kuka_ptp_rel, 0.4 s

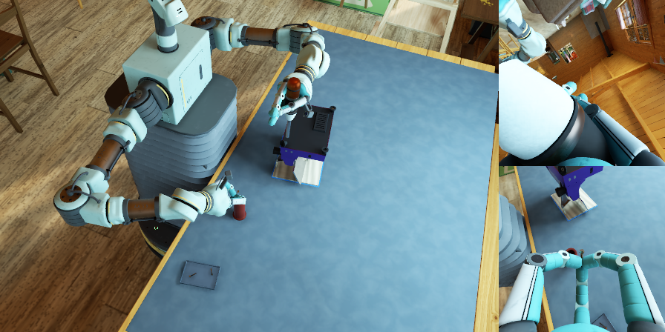R joints 110 89 -107 117 -70 66 -127, 404 -310 971, 27 71 -65, 65 -63 -42, 0, tips 0 -8 131, 7 4 131, -6 4 131. L joints 97 10 -69 83 -57 35 46, 490 -226 1272, -5 -100 -2, 100 -5 1, 21, tips 0 -21 139, 13 -12 155, -15 -8 155. Torso joints 288. Base. Camera 718 -947 2034, -24 57 -79, 92 40 1

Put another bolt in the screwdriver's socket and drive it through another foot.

R: PTP_REL {A1 -3.81, A2 -2.75, A3 2.54, A4 5.26, A5 19.70, A6 -18.54, A7 -3.82}
L: PTP_REL {A1 0.27, A2 -1.35, A3 0.14, A4 -1.23, A5 0.19, A6 0.11, A7 -0.25}
L: GRIP(27.1)
L: SET_thumb({thumb_x 0.0, thumb_y -1.7, thumb_z -0.6})
